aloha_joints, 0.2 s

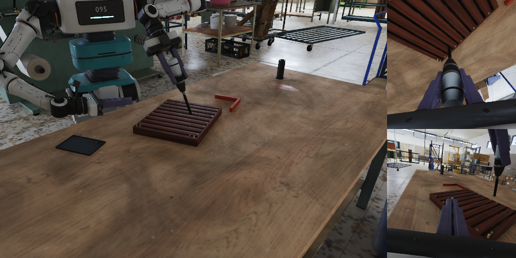R joints 40 42 -68 84 -28 50 -107, 440 -9 100, 0 99 -11, 100 0 0, 2. L joints 99 28 -98 100 -120 85 -109, 597 145 217, 57 19 -80, -3 98 21, 37. Torso joints 341. Base. Camera 1524 -322 559, -77 44 -47, 49 87 0
[1.732, 0.496, -1.716, 1.737, -2.093, 1.479, -1.896, 0.29, 0.700, 0.736, -1.184, 1.470, -0.490, 0.873, -1.864, 0.01, 0.341, 0.000, 0.000, 0.000]

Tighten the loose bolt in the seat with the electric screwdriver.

[1.754, 0.474, -1.649, 1.768, -1.964, 1.536, -1.869, 0.00, 0.700, 0.736, -1.184, 1.471, -0.491, 0.871, -1.863, 0.00, 0.341, 0.000, 0.000, 0.000]
